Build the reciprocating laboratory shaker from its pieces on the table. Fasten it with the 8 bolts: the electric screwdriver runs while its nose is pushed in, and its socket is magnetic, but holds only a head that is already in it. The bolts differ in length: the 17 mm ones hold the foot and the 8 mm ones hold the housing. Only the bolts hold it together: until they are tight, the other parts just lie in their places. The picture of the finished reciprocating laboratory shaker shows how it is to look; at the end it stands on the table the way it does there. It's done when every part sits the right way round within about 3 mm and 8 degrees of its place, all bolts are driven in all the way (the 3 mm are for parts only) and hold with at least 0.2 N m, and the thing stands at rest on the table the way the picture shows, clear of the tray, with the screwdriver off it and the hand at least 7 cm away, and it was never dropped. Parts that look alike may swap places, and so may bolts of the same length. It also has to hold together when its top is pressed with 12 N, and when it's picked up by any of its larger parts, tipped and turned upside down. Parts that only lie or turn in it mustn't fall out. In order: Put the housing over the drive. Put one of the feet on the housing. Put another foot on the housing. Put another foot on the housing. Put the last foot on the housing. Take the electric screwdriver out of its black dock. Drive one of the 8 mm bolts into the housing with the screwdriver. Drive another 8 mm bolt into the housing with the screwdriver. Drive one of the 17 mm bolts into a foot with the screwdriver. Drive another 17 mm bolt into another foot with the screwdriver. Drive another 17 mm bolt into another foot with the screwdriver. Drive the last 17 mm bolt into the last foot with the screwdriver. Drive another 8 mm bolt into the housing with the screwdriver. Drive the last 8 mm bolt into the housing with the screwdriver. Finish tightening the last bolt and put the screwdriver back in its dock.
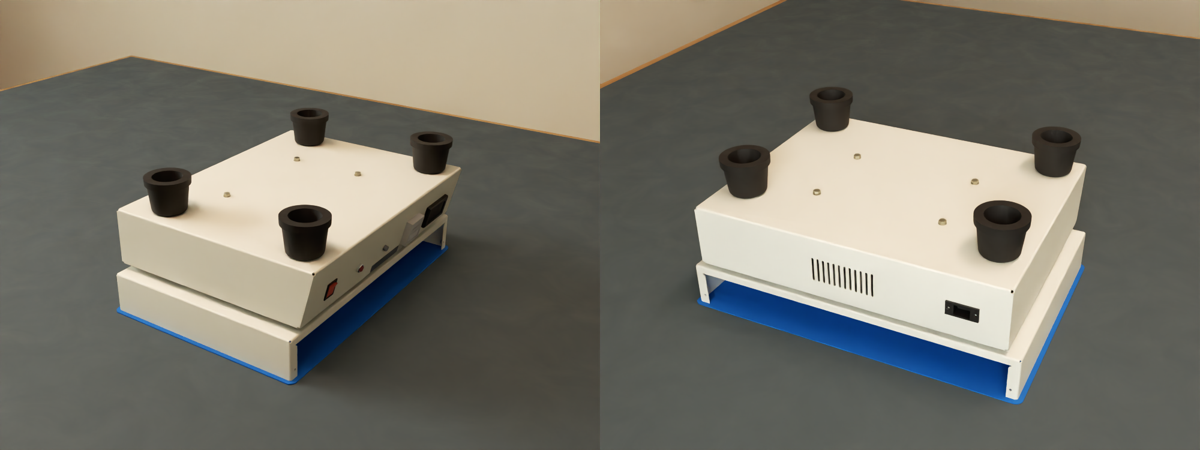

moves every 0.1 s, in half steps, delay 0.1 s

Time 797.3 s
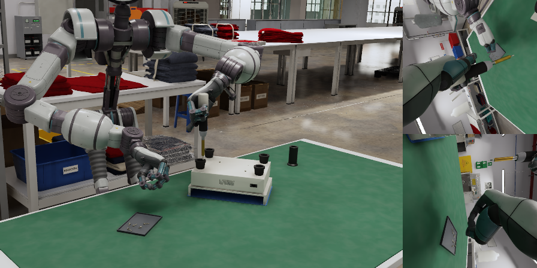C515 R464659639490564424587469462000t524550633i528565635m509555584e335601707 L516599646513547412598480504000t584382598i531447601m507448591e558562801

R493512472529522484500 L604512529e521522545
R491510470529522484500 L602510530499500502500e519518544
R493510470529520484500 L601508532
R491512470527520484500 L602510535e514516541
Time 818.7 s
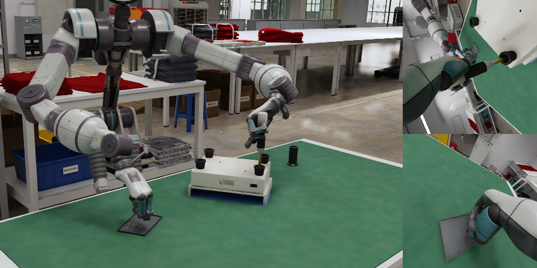C515 R458673615506600503551500414000t524550633i528567635m509555585e349598702 L562616661512546412598482504000t584382598i531447601m507448591e562576816

hold
hold
L501508496
L501510496
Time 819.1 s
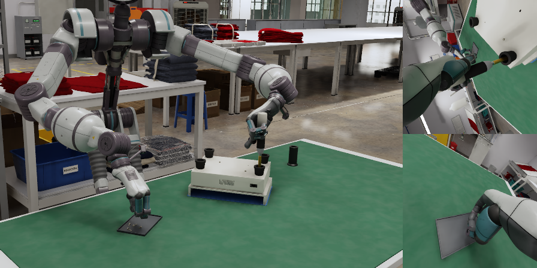C515 R457672615506600503551500414000t524550633i528567635m509555585e349598702 L561617661512546412598481504000t584382598i531447601m507448591e562576816

hold
L500510500
hold
hold
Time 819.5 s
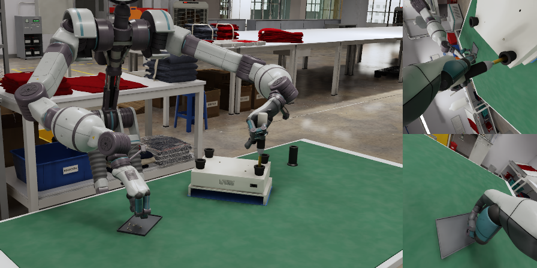C515 R457672615506600503551500414000t524550633i528567635m509555585e349598702 L562617661512546412598482504000t584382598i531447601m507448591e562576816

hold
hold
hold
hold
